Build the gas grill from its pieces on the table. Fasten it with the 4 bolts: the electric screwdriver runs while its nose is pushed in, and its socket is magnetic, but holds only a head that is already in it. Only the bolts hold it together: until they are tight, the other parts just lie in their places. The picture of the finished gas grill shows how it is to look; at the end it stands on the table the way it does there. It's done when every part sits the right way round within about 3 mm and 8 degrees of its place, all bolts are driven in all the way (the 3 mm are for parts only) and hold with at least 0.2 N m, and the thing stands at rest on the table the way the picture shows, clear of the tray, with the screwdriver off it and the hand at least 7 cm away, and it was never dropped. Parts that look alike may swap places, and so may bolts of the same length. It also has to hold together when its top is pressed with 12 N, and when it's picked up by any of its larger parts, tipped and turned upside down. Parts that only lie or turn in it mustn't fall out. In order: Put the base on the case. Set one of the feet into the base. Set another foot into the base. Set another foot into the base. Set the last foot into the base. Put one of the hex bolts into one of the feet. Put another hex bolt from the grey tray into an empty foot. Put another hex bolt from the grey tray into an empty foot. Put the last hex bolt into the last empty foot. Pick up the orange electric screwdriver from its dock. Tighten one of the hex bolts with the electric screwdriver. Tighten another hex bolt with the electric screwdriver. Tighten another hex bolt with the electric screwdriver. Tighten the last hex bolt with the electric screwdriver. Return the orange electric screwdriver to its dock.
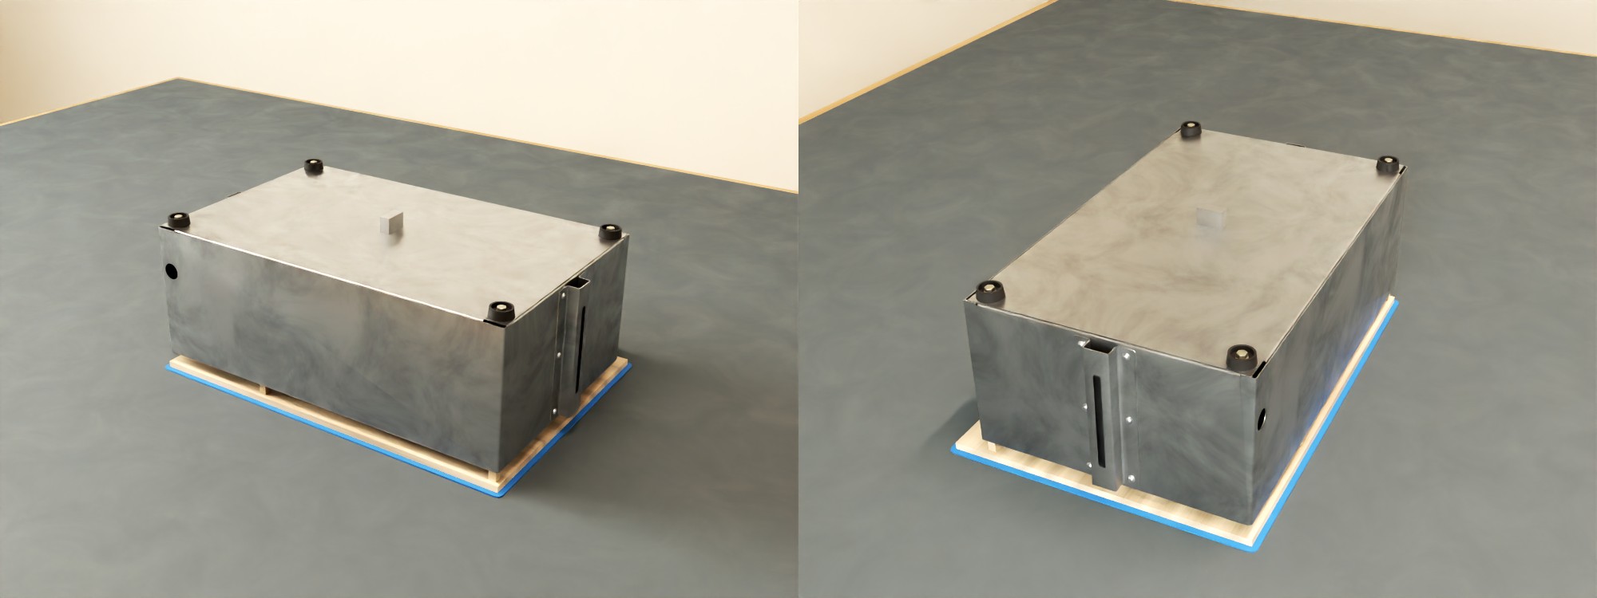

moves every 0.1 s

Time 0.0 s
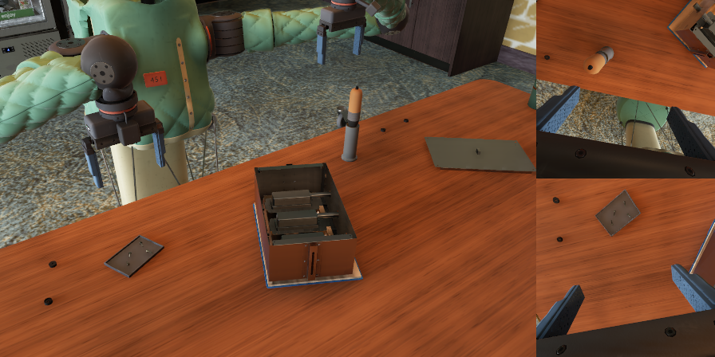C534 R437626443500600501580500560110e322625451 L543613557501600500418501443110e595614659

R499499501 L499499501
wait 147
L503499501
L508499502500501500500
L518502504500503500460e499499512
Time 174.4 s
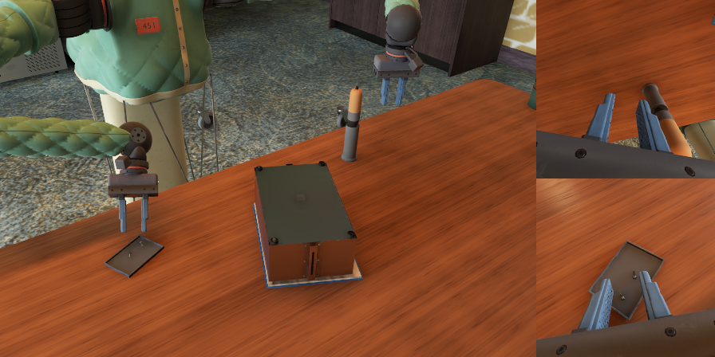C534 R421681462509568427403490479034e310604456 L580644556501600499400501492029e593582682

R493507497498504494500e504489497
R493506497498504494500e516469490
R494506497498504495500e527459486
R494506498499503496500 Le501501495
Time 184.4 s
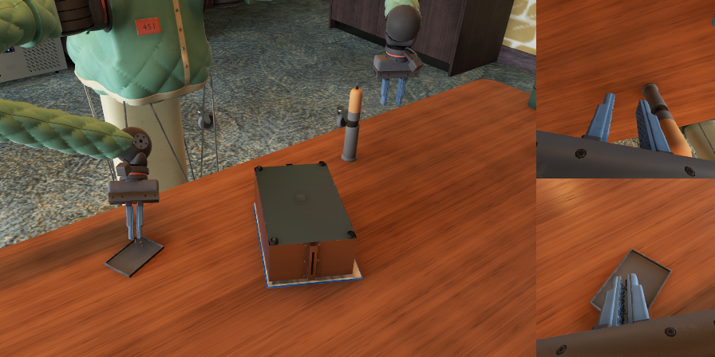C534 R425680458510570430405485472006e322582451 L580645556501600499400501492029e592581682

R537466516506483518500 Le501500494
R542473519507482518500e550473489
R543475521507482517500
R544474521507481516500e557466494
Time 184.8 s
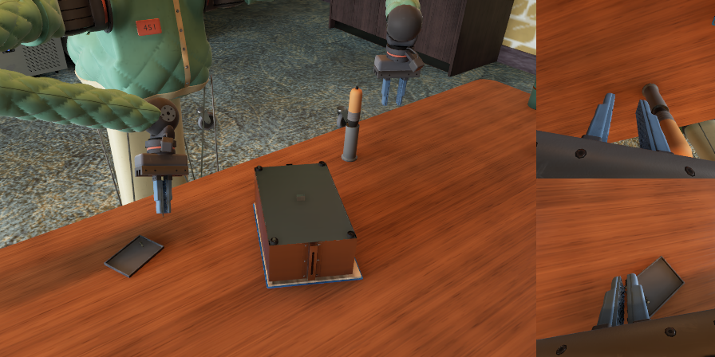C534 R443667466507579439422466447006e339572448 L581644555501600499400501492029e592580682

R543481521508481516500 Le501505495
R543481521508480516500e554473500
R544482523508479515500 Le502503494
R545482522508479514500
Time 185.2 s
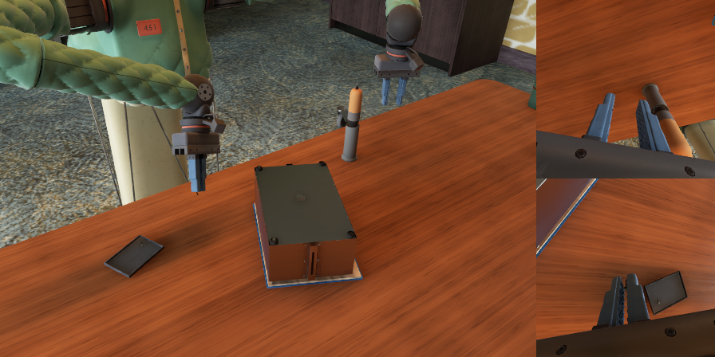C534 R463659475504587450451458423006e362559448 L581644556501600499400501492029e592580682

R545487521508479513500
R547486520509478513500
R547486520509479512500e547492509
R548488522509478511500 Le501501495
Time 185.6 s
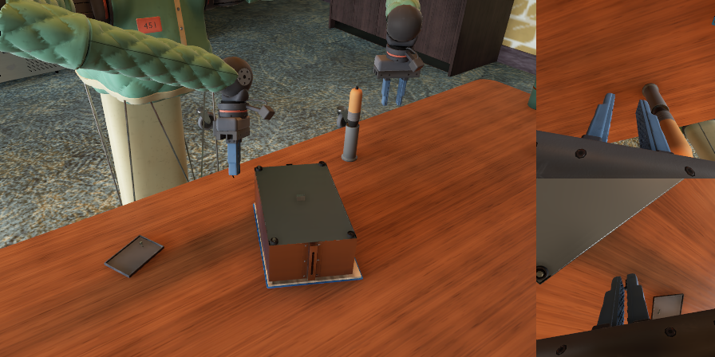C534 R484654484500593462486462408006e382553451 L580644556501600499400501492029e592582682

R547489523509477510500
R546488522509477509500
R546491523509477509500e545506510
R545492524510476508500
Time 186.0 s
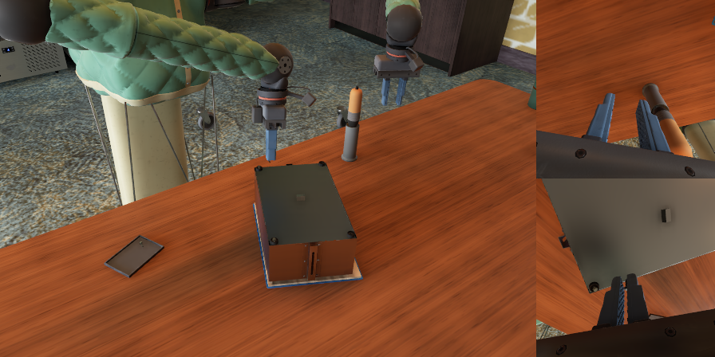C534 R505650494497597474523476406006e400552456 L580644556501600499400501492029e592581682

R545493525510476507500
R544497524510476506500
R542504521510476505500e542522511
R536512517509478504500
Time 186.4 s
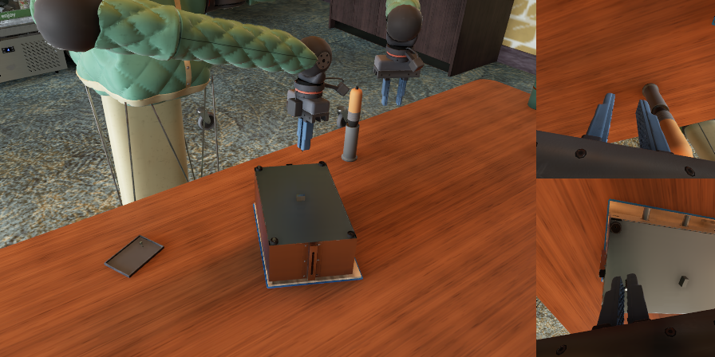C534 R525650505494599488556493418006e417558461 L581644556501600499400501492029e592581682

R528517514507482502500
R517518510505488501500
R508513504503493500500
R502506501502497500500
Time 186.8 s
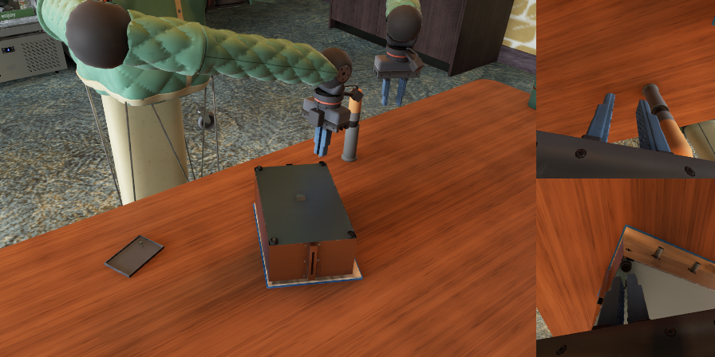C534 R534657510493600495571501430006e425566463 L581644556501600499400501492029e592581682

hold
hold
hold
hold
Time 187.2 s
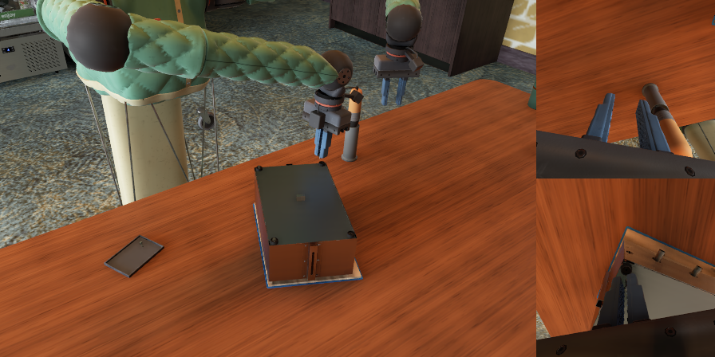C534 R535658510493600496572502431006e425567463 L580644556501600499400501492029e592581682

hold
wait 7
R499500500
R500502500
R501504500499499500500
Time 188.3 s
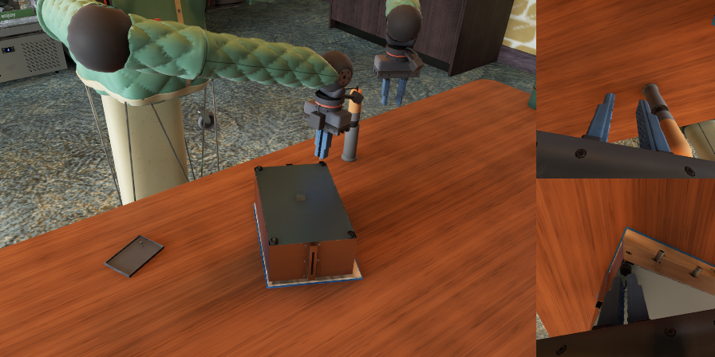C534 R535659510493600496572502430006e425567463 L580644556501600499400501492029e592581682

R501504501
R501504503
R501504503
R500503502
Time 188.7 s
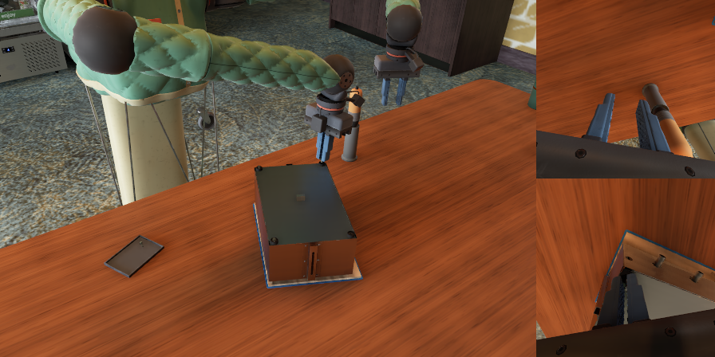C534 R536661511493600495572502431006e427568464 L581644556501600499400501492029e592581682

R499502501
R498501500
R498501500
R498501500
